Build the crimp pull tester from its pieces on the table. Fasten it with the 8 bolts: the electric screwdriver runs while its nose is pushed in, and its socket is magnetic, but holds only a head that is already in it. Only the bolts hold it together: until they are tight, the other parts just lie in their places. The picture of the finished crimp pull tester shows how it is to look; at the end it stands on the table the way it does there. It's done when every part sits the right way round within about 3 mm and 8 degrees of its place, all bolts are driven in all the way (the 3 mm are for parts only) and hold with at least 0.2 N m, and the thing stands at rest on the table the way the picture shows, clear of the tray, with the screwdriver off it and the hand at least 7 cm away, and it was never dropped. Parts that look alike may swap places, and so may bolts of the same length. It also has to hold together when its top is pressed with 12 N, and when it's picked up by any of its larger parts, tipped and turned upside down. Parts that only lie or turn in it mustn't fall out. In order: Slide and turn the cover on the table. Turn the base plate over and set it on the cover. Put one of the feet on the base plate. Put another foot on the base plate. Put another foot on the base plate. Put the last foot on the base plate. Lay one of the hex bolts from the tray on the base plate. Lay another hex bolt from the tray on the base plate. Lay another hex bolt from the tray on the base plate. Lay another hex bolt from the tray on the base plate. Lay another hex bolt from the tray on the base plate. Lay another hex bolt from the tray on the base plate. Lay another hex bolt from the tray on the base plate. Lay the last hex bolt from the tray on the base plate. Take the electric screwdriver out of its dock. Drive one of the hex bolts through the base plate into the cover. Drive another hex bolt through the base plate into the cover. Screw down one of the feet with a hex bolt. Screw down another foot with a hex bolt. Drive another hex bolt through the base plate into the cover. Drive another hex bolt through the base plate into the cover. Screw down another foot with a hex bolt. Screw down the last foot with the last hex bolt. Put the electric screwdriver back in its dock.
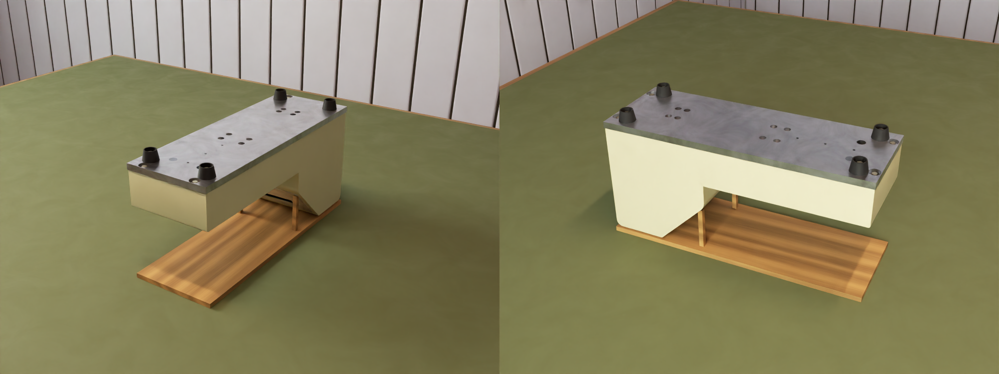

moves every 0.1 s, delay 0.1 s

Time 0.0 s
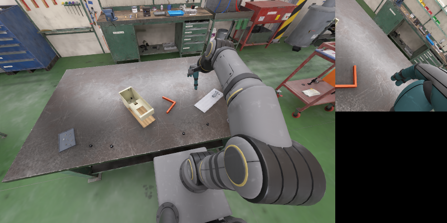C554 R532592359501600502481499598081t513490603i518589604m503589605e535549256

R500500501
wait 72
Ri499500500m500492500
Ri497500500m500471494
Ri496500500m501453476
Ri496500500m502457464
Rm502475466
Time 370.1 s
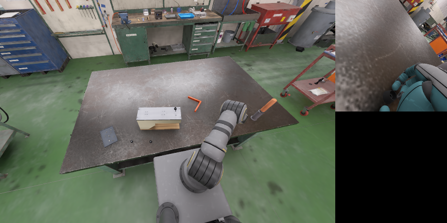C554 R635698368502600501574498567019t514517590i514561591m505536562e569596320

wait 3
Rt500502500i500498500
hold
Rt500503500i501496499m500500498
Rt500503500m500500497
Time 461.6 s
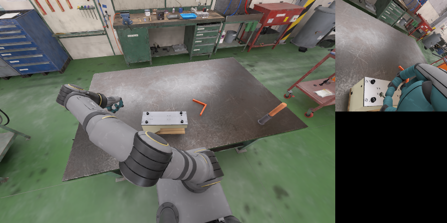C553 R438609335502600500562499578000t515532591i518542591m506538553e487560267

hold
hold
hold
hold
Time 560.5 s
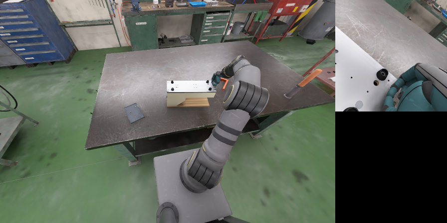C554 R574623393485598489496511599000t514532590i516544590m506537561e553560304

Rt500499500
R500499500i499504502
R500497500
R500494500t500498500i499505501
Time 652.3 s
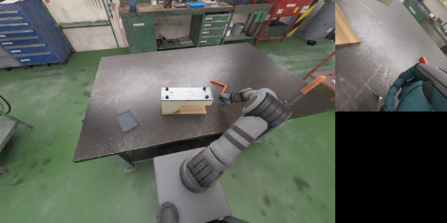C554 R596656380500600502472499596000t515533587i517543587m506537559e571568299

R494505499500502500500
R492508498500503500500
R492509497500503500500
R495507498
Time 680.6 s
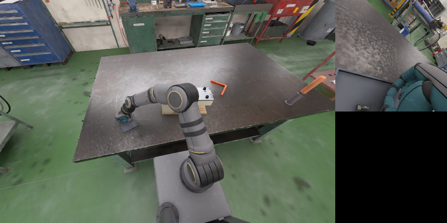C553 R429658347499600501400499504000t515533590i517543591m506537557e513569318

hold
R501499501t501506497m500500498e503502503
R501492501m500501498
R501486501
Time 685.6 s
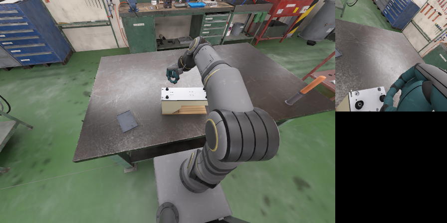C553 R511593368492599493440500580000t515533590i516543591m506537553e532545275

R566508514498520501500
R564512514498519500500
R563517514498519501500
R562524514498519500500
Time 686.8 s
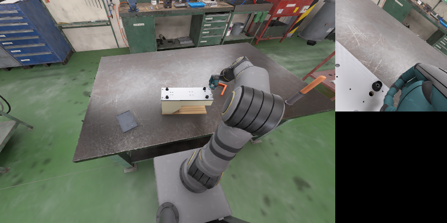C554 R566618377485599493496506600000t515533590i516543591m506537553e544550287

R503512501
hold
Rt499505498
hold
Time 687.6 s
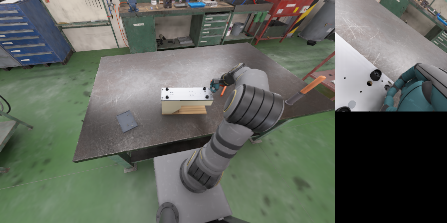C554 R568622377485599494498506600000t514533590i516543591m506537553e545551288

Ri501494495
hold
hold
Rt501504498
R499501500
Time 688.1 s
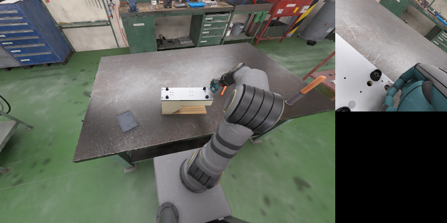C554 R568622377485599494498506600000t514533590i516543591m506537553e545551288

R497502500
R497503500
R497503500
hold
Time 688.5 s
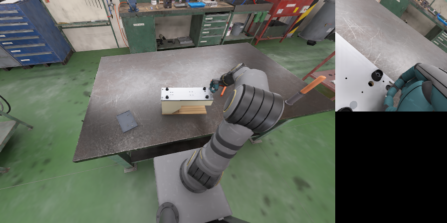C554 R567622377485599494498506600000t515533590i516543591m506537553e545551288

R499502501
R499502501
R500503501
R500503500
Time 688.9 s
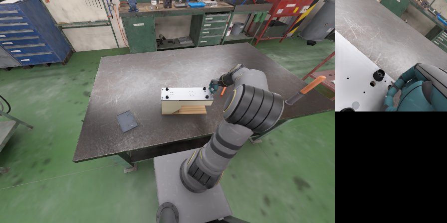C554 R567623377485599494498506600000t515533590i516543591m506537553e545551288

R500503500
R500503500
R500503500
R500500500i501494496
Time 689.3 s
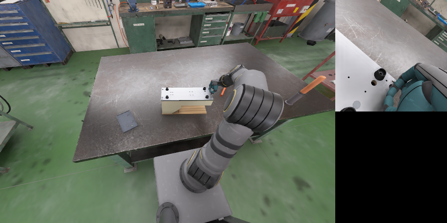C554 R567624377485599494498506600000t515533590i516543591m506537553e545551288

hold
hold
hold
hold
hold
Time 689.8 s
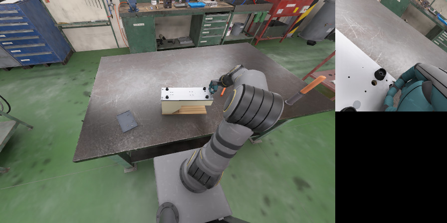C554 R567624377485599494498506600000t515533590i516543591m506537553e545551288

Rt500504499
Rt500503499i501496497
R500501501t500502500i501497498
Rt500501500m500500501
Ri500498499m500500502
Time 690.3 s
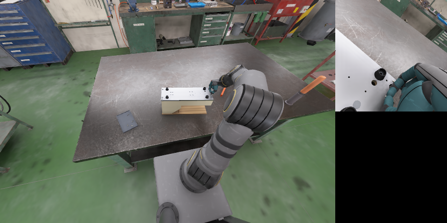C554 R567624377485599494498506600000t515533590i516543591m506537553e545551288

Rm500500503
R499502500
R498502500t500501500i500499500m500499503
R497501500
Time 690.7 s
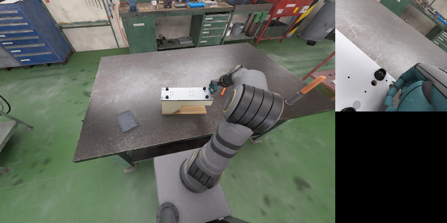C554 R567624377485599494498506600000t515533590i516543591m506537556e545551289

hold
Rm500500502
R499502501
hold
hold
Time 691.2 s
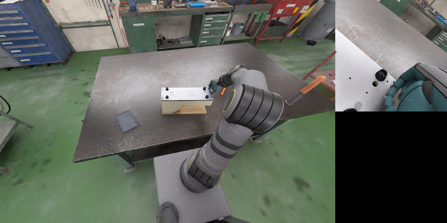C554 R566624377485599494498506600000t514533590i516543591m506536559e545551288

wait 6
Rt500501500i500499500
Rt500499500i500501500
Rt500498500i500502500
Rt500497500i500503500
R500501500
hold
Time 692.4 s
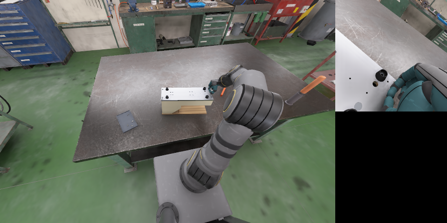C554 R566624377485599494498506600000t514531590i516545590m506537559e545551288

Rt500498501i499503501
R500500501t500498501
R500498501t500498501
R500495501t500496501i499504502
R500491501i499504501
R501489501t500499500m500500501
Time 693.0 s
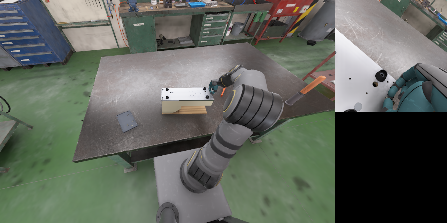C554 R566624377485599493498506600001t514529591i515547591m506537559e545551288

Rt500501500m500500502
hold
Rm500500502
hold
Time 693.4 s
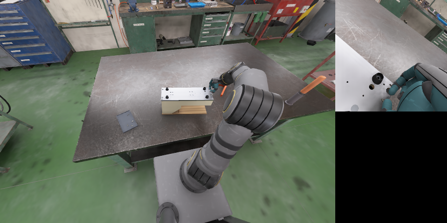C554 R566621377485599494498506600003t514528591i515550592m506536561e544551288

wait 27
R497498500
R488492498500498499500
R476484497501495499500
R462474494501492499500
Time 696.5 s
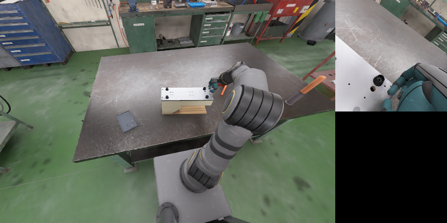C554 R564620377486599494497506600003t514528591i515551592m506536562e544550287

R452467493501490499500
R446464492501489499500
R443464492502488499500
R441467493502488499500
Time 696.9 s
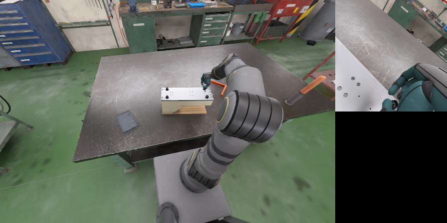C554 R547608374488599494484504599003t514528591i515551592m506536562e536548279

R438471494502487499500
R436477494502487499500
R435483493502487499500i500501500
R434489491502486499500
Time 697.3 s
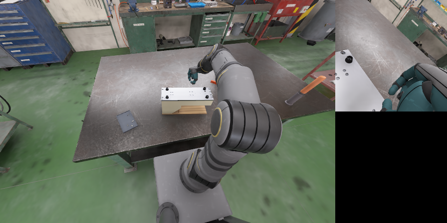C554 R529600373491599495472502596003t514528591i515551592m506536562e533547275

R433493490502486499500
R432496490502486499500
R431499491502486499500t500499500
R431500492502486499500
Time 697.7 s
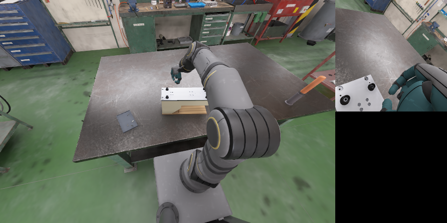C553 R505596372493600496454501589003t514528591i515552592m506536562e532545275

R432501492502486499500
R432503493502486499500
R432506493502486499500
R434514493502487499500
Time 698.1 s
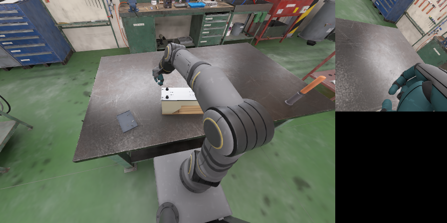C553 R485597369496600497442500582004t514527591i515552592m506536562e531545278

R438524493502487499500
R446536493502489499500
R453545494502490500500
R459552495502491500500
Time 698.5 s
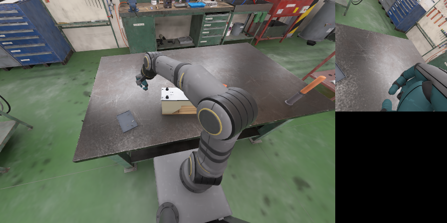C553 R464607366498600499430500572004t514527591i515552592m506536562e530547289

R462556496502492500500
R463559497501493499500
R464560498501493500500
R466560496501493500500
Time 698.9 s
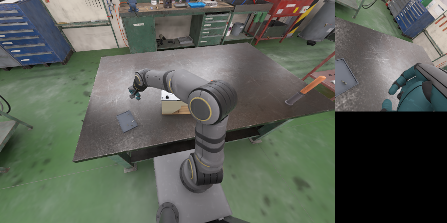C553 R451626365499600500424499565004t514527591i515552592m506536562e525552300

R468560495502493500500
R469559494502493499500
R471555495502494499500t500499500i500501500
R477545497501495500500
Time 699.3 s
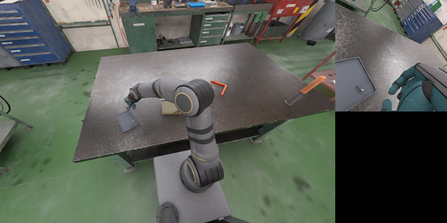C553 R441645363500600501419499559004t514527591i515552592m506536562e516559308

R483533498501497500500
R491519499
hold
hold
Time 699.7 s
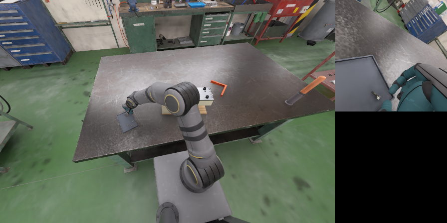C553 R436653362500600502418499557005t514527591i515552592m506536562e511563311

hold
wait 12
R499501498
R497504495500502500500
R496507492
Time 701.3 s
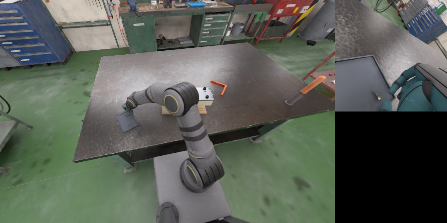C553 R436654362500600502418499557005t514527591i515552592m506536562e511563311

R496509493500502500500
R497507495
R499505498500501500500
hold
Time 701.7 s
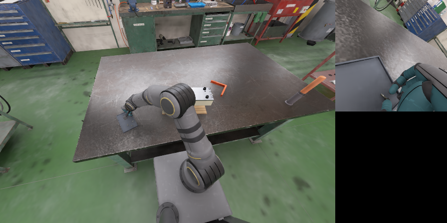C553 R434656360500600502419499559005t514527591i515552592m506536562e508564309

hold
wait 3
R500500499
R500501499
R500502499
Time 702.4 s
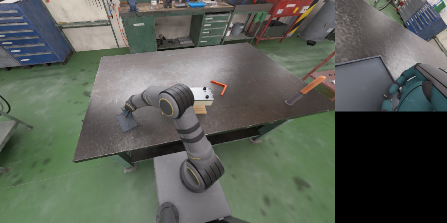C553 R434657360500600502419499559005t514527591i515552592m506536562e507564309

R500502500
R500502500
R500502500
R501499500
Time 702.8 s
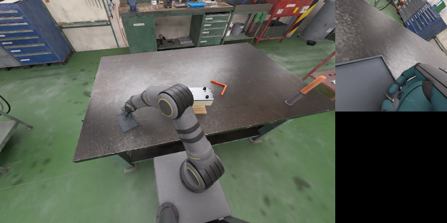C553 R434658360500600502419499559005t514526591i515552592m506536562e507564309

R501499500
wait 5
R500500500i499500500
hold
Rt500505500i500495500
R501500500
Ri501495500
Rt501503500i501495500
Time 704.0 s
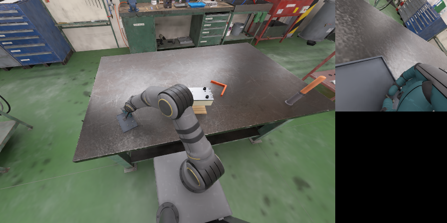C553 R434658359500600502419499559000t514530591i515548592m506536562e507564309

Rt500503500i500495500
Rt500503500i500495500
Rt500504500
Rt500501499i500499499
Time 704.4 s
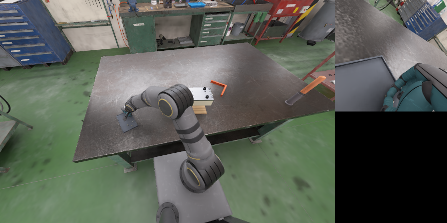C553 R434658359500600502419499559000t514533591i516544592m506536562e507564309

R501501500t501503497i501497497m500500499
Rm500500497
Rt501504498i501496498
Ri501495498m500500497
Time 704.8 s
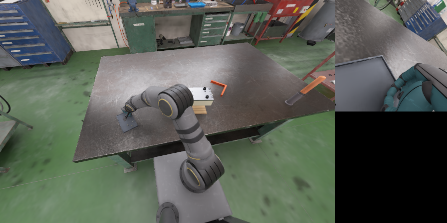C553 R434658359500600502419499559000t515533590i516544591m506537560e507564309

Rt501505498m500500497
Ri501494497
Rt501506497m500500497
hold
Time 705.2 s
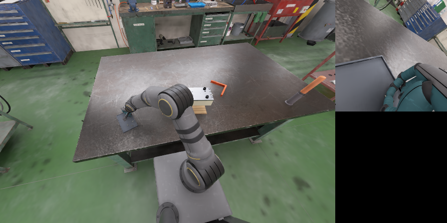C553 R434658359500600502419499559000t515533590i517543591m506537556e507564309

Rm500500498
Rm500500498
R500499501
R501493500m500501498
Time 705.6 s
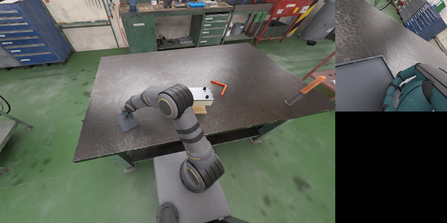C553 R434658359500600502419499559000t515533590i518543592m506537554e507564309

R501486500
R501486500
R501491500i500494496
hold
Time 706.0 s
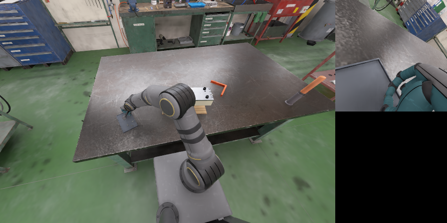C553 R434654359500600502419499559000t515533590i518543592m506538553e508563308

hold
Ri498494496
hold
Rt502506497
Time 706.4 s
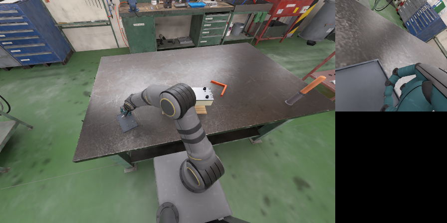C553 R434654359500600502419499559000t514533590i521542591m506538553e508562308

hold
hold
Ri497494496
Rt503506497
hold
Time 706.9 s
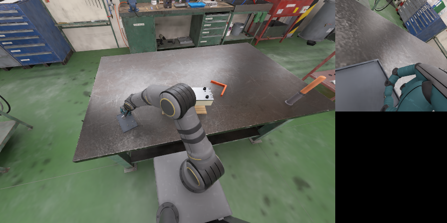C553 R434654359500600502419499559000t514533591i519543591m506538553e508562308

Ri500494496
hold
Ri501495497
hold
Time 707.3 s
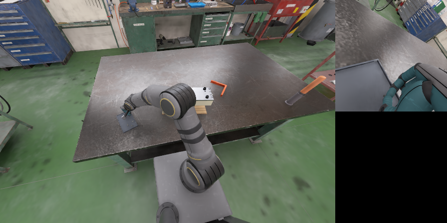C553 R434654359500600502419499559000t516532591i516543592m506538553e508562308

Rt501507496
hold
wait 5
R501497500
R505489501500501501500
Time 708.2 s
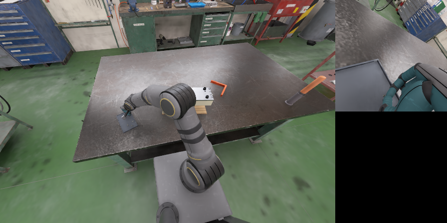C553 R434654359500600502419499559000t516533591i516543592m506538553e508562308

R511478501500502501500
R522464501499504501500i501494496
R531453500499506501500
R538449501499507501500t500507496
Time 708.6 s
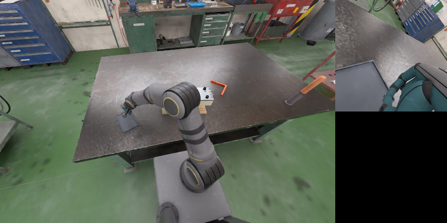C553 R437648359499600502420498561000t516533591i516543592m506538553e512559306

R541449501499508501500
R542450502499508501500
R542451502499508501500
R543451502499508501500
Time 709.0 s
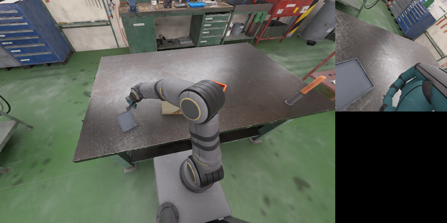C553 R449632360498600501426497567000t516533591i516543592m506538553e523551297

R545453502499509501500t500507497
R550458503498510501500
R556464504498511501500
R562474505498511501500
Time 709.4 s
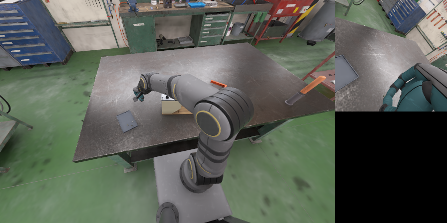C553 R463617361496600501433497574000t516533591i516543592m506538553e529546284

R565482504499512502500
R567490503499512502500
R567494501499513502500
R567498501498513502500
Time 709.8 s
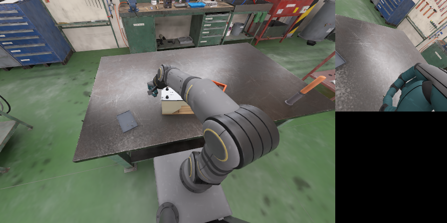C553 R484610362494600500443496582000t516533591i516543592m506538553e531545272

R567499502498513502500
R566501503498513502500
R566501504499513501500
R567501503499513501500
